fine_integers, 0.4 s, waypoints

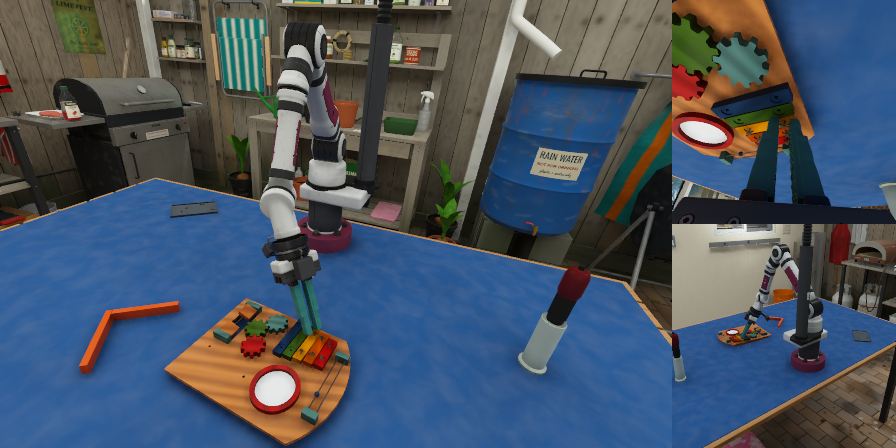R 385 129 44, 22 40 -89, -86 52 2, 10. Camera 786 292 485, -85 -28 -46, -34 94 7
38480,12884,4428,-13321,23658,3435,1034

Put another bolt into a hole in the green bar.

37948,11186,6627,-13432,24009,3242,1035
